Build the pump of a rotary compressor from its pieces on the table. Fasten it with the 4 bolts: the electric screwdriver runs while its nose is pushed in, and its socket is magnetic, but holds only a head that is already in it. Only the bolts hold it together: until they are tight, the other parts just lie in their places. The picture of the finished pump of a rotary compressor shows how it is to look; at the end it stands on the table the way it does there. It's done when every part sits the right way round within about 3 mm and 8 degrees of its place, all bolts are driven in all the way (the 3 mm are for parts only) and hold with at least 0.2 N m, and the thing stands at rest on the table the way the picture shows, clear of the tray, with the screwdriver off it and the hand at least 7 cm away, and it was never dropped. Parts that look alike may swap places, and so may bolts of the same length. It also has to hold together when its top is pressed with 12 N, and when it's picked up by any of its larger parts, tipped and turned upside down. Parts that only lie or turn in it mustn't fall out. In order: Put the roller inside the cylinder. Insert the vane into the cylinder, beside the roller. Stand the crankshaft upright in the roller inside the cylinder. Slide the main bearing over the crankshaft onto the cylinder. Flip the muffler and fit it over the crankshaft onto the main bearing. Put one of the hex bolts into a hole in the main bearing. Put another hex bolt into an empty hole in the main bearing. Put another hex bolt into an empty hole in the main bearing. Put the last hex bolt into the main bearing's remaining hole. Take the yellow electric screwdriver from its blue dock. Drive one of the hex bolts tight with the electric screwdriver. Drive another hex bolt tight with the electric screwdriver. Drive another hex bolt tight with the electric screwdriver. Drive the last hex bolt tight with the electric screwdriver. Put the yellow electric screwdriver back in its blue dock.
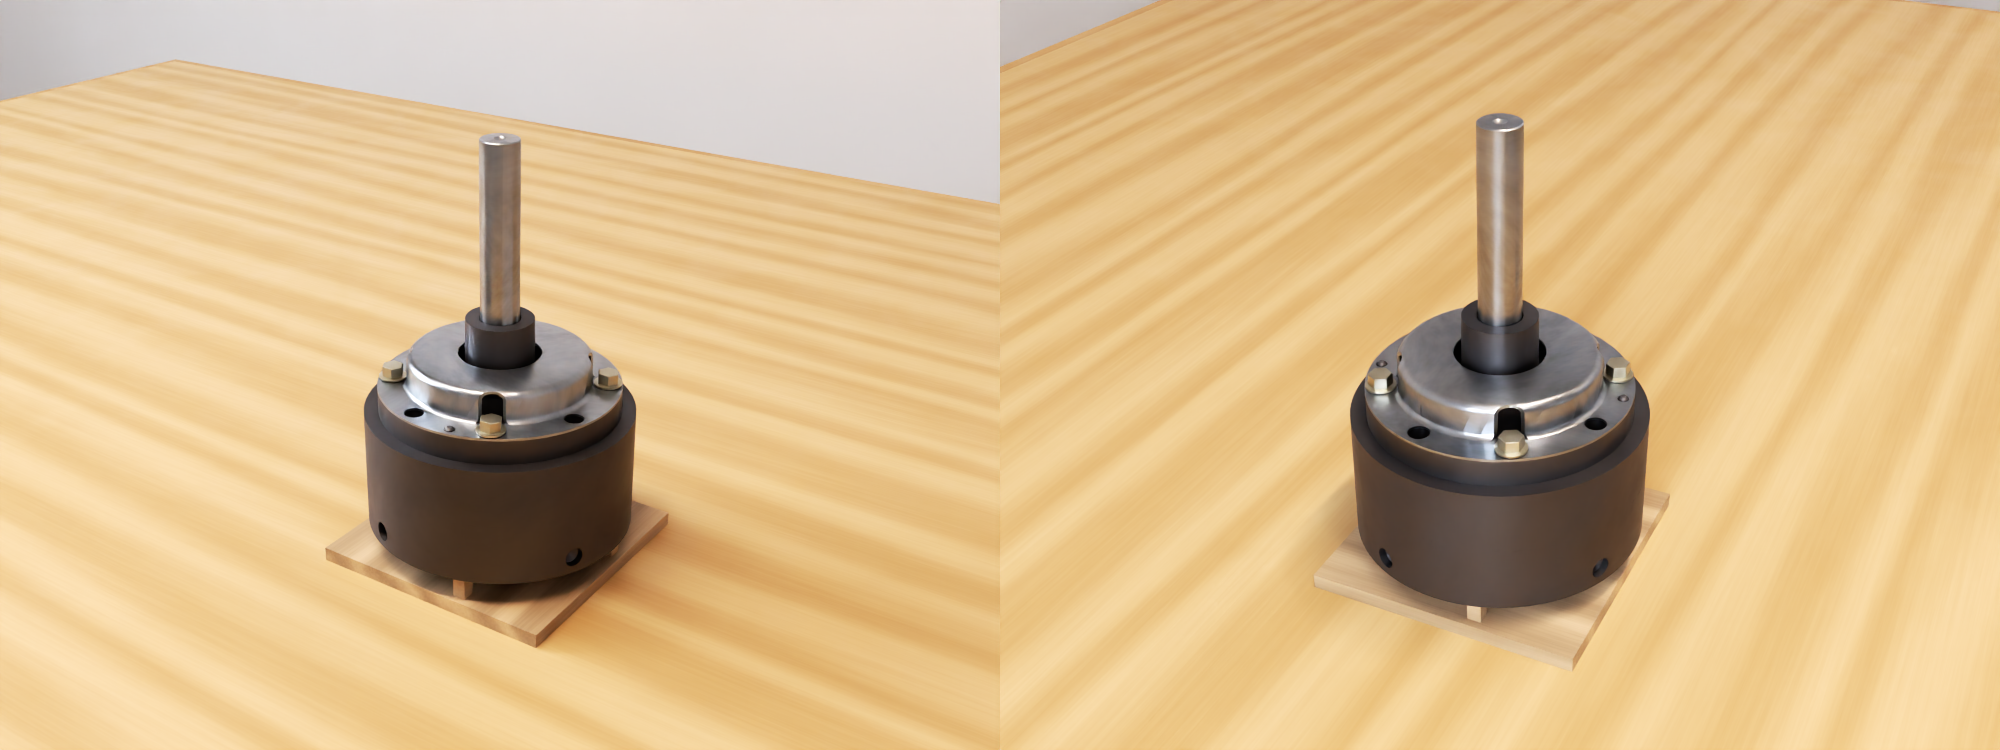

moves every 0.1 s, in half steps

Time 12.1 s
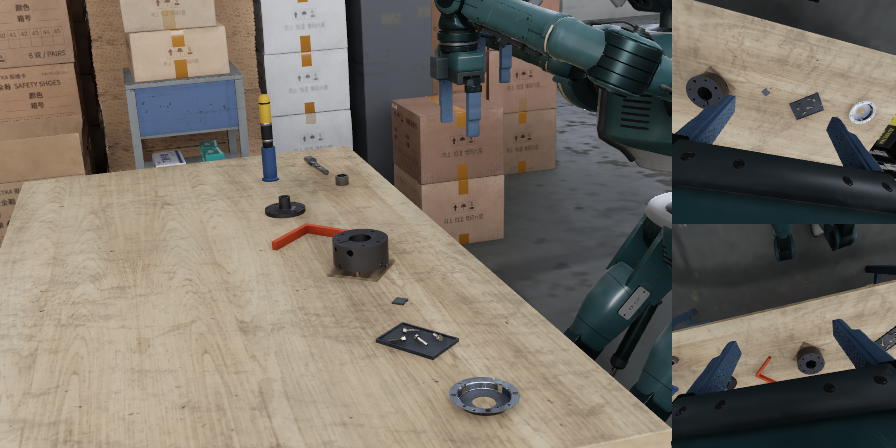C519 R579578686500600500523500403110e575558752 L551586610500600499523499403110e603553561

hold
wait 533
B502497500
B507490500
B513482500
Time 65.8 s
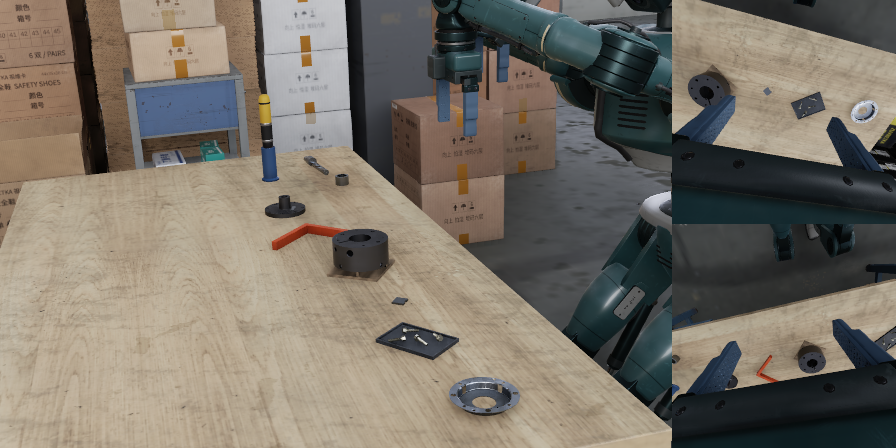C519 R577578688500600501523501403110e573558754 L549586612500600499523499403110e601553562

B519476500
B522471500
B524468500
B524468500
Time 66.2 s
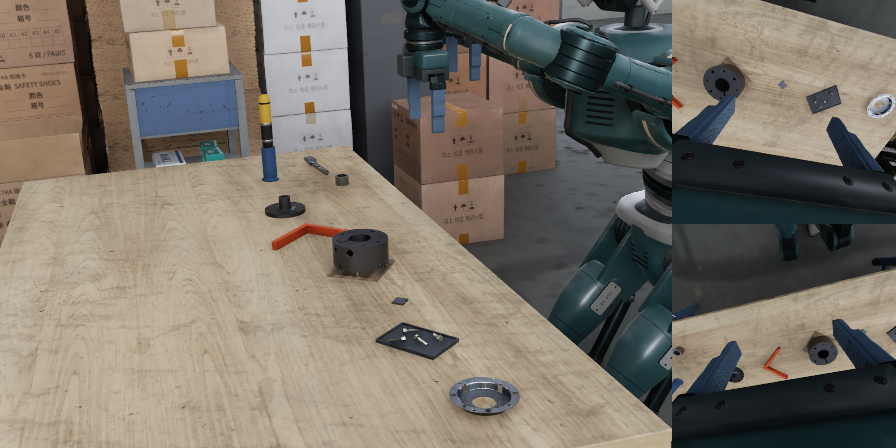C519 R564578698500600500523500403110e562558763 L536586623500600499523499403110e590553571

B523471500
B519475500
B514481500
B508488500
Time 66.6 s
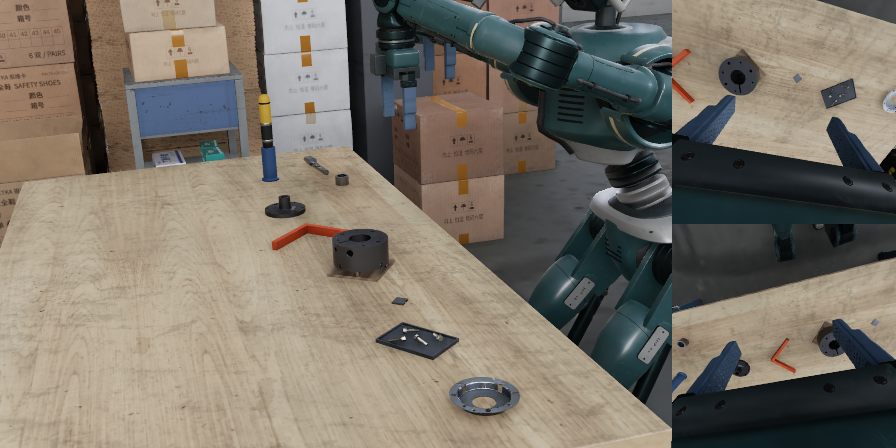C519 R554579706500600500523500403110e551558772 L527586631501600499523498403110e579553580

hold
hold
hold
hold
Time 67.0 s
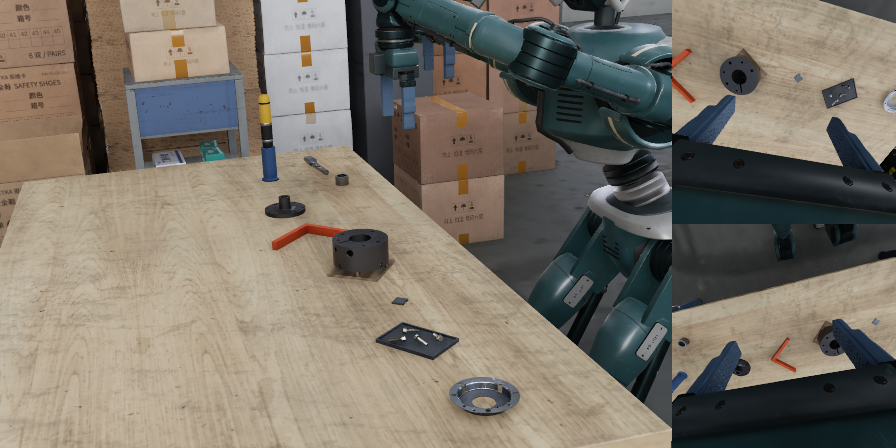C519 R554578706500600500523500403110e550558773 L527586631500600499523499403110e578553581

hold
hold
hold
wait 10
R499502504500502500500
